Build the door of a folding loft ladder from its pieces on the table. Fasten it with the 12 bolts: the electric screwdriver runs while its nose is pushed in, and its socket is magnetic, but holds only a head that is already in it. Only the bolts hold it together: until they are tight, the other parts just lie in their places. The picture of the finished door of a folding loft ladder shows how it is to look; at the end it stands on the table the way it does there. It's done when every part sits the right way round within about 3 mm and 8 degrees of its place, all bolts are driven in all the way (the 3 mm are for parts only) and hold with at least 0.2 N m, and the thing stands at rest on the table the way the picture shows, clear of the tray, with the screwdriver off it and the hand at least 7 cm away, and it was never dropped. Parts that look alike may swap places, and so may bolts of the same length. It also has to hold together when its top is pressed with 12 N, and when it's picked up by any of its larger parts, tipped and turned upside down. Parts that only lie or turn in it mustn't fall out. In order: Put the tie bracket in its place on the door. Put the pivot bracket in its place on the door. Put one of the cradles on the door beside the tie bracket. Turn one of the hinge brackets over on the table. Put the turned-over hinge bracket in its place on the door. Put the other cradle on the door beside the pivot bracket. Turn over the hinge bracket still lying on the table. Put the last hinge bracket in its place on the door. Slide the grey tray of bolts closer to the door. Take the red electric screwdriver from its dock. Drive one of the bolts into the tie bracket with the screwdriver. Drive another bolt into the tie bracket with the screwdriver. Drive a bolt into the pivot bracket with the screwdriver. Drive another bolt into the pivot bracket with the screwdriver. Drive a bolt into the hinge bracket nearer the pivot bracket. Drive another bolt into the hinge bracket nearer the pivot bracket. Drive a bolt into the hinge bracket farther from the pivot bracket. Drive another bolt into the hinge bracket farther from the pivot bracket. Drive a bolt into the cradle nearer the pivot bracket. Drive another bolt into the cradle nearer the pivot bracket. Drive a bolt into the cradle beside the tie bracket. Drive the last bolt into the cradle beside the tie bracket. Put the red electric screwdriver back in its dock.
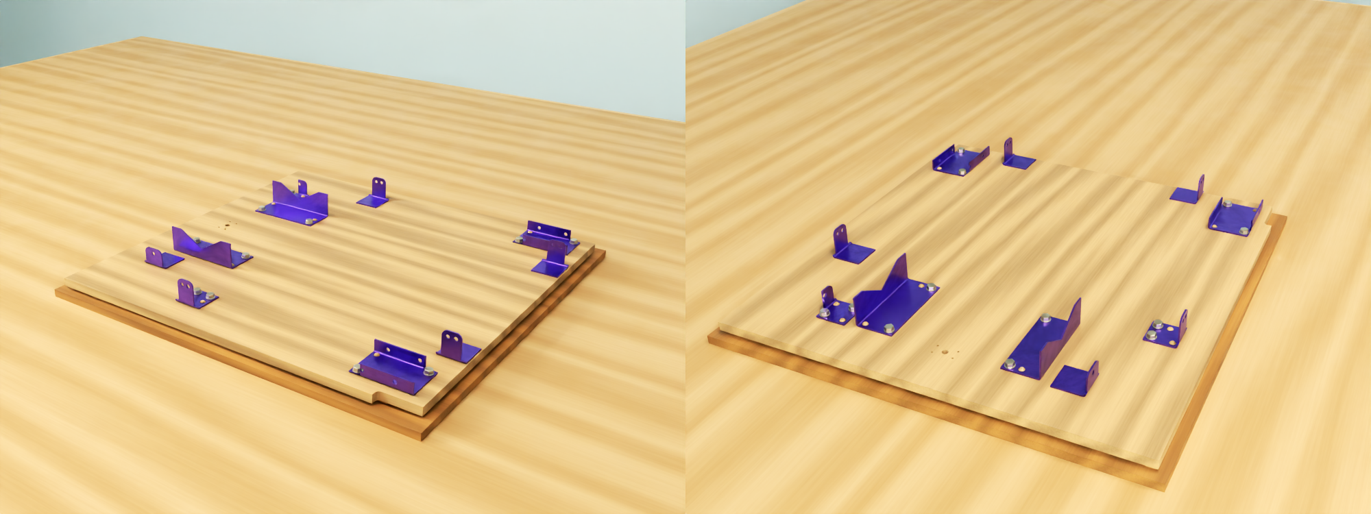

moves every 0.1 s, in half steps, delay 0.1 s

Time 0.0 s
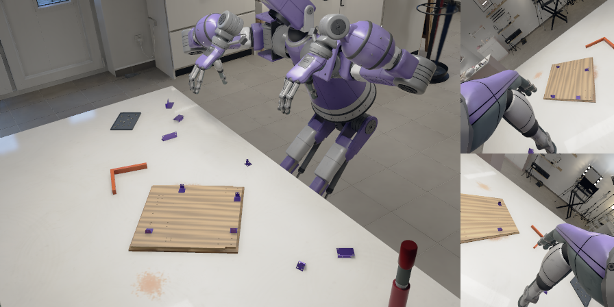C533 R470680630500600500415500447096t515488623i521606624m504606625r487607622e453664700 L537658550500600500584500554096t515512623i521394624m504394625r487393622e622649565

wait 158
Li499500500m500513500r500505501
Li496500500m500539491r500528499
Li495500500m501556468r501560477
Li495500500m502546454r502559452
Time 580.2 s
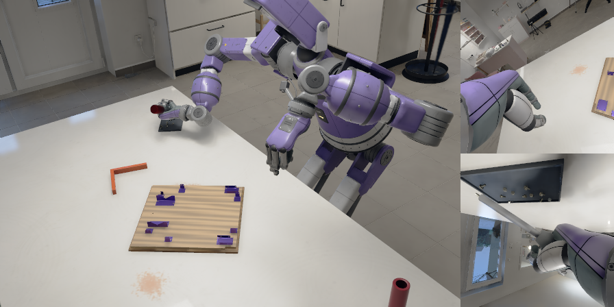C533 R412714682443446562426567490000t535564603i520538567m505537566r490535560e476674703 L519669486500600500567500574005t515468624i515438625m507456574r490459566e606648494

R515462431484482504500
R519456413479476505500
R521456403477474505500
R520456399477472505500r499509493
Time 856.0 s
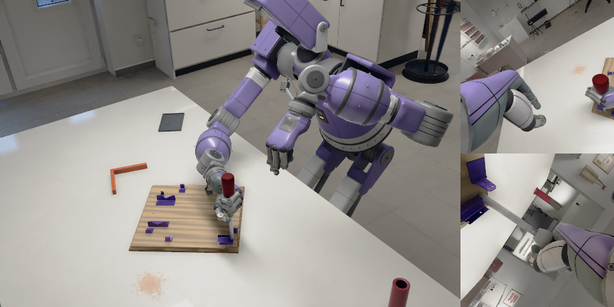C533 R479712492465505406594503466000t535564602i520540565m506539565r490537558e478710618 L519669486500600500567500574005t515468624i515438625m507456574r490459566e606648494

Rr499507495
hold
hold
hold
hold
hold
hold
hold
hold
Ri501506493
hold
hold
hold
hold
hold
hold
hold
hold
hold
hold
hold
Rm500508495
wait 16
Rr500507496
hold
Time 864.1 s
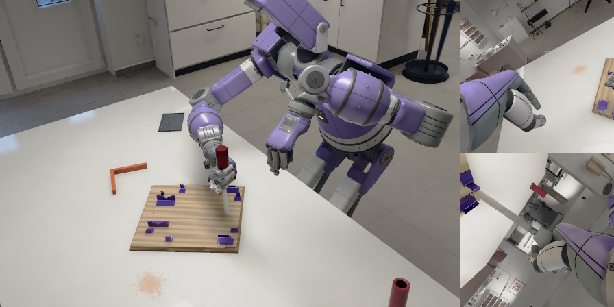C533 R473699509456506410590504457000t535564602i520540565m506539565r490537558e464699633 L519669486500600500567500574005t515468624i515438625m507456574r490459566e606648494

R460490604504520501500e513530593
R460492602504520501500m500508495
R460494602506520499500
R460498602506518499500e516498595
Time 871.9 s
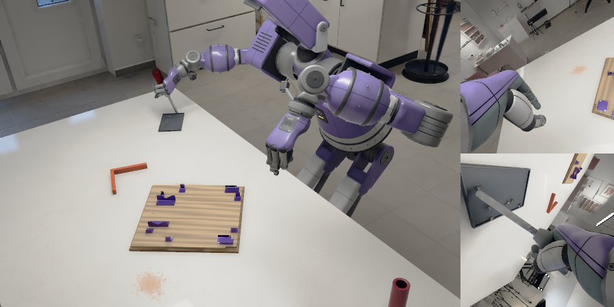C533 R402716702404528506500523403000t535564602i520540565m506539565r490537558e520689720 L519669486500600500567500574005t515468624i515438625m507456574r490459566e606648494

R513492513486500509500m499508495
R516490515483498514500
R518488516481498515500
R521490518481500515500
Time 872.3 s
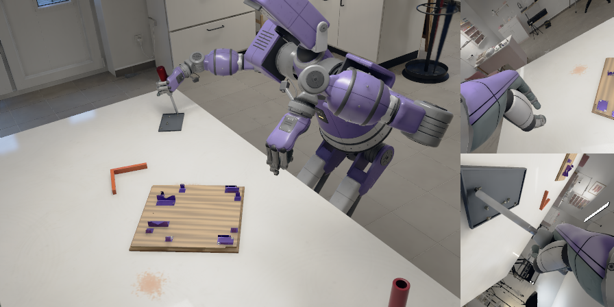C533 R405715705402520503499513401000t535564602i520540565m505539565r490537558e523696718 L519669486500600500567500574005t515468624i515438625m507456574r490459566e606648494

R521490520481500515500
R521490520481500515500
R517492519482500512500
R514496515484500512500
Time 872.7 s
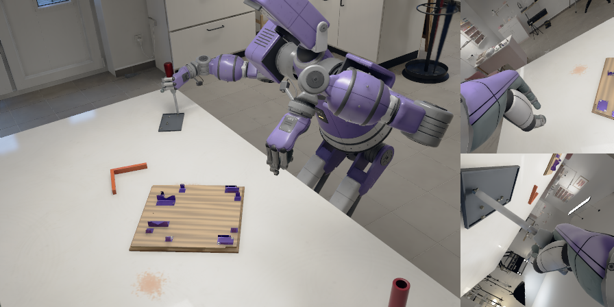C533 R409713709401510501499499400000t535564602i520540565m505539565r490537558e526704713 L519669486500600500567500574005t515468624i515438625m507456574r490459566e606648494

R509500510489500507500
R505506503
R501506498
R501506494500498500500
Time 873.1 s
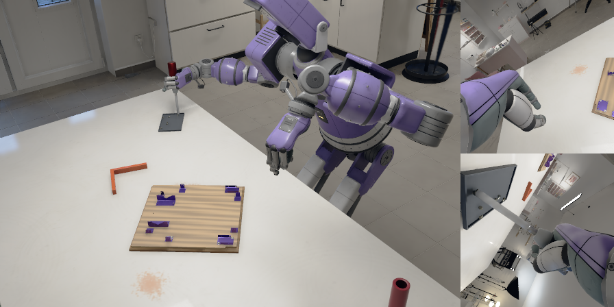C533 R411713711400506500499492400000t535564602i520540565m505539565r490537558e527708710 L519669486500600500567500574005t515468624i515438625m507456574r490459566e606648494

R501502485500496500500
R503502477500496498500
R505502470500494498500i501506493m501508495
R506504466500494500500
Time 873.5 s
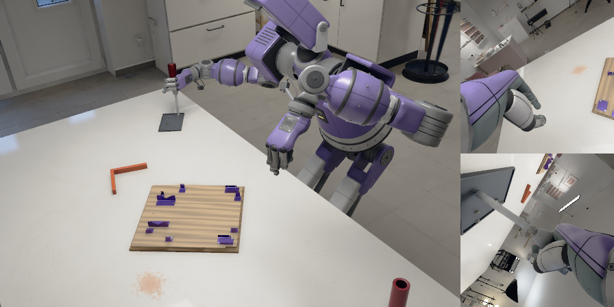C533 R411713707400506498502492400000t535564602i520540565m505539565r490537558e527708710 L519669486500600500567500574005t515468624i515438625m507456574r490459566e606648494

R504504466500494500500
R504504466500492500500
R506500466500492500500
R506500466500494500500
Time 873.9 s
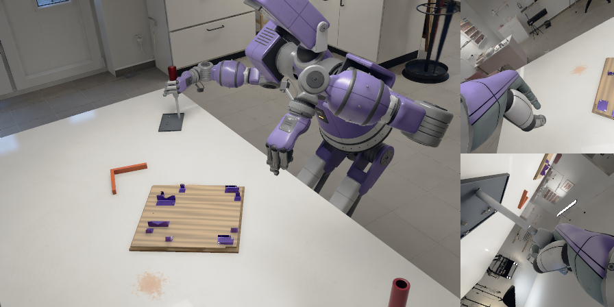C533 R412714700400506493507492401000t535564602i521540565m506539565r490537558e528709709 L519669486500600500567500574005t515468624i515438625m507456574r490459566e606648494

R506500466500494500500
R504502466500494500500m499508495
R505502468500494500500
R507502468500492500500
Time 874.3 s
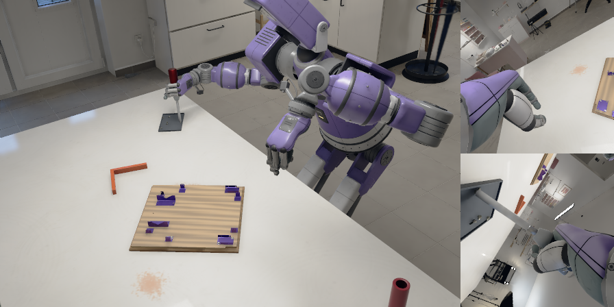C533 R414714692401506489511492401000t535564602i521540565m505539565r490537558e529710709 L519669486500600500567500574005t515468624i515438625m507456574r490459566e606648494

R507500468500492502500
R506500466500492502500
R504500466500494500500
R506500466498494500500i501507494
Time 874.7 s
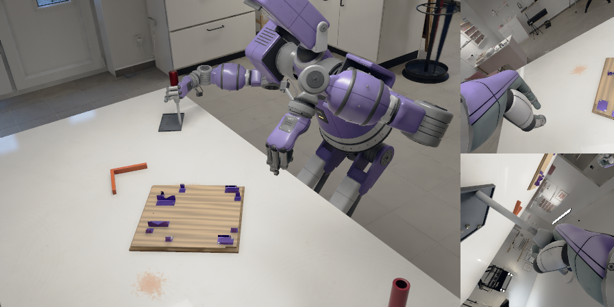C533 R415714685402506483516493402000t535564602i520540565m505539565r490537558e530710709 L519669486500600500567500574005t515468624i515438625m507456574r490459566e606648494

R505500470498496500500
R505500476500496498500
R504502481500498498500
R502502483
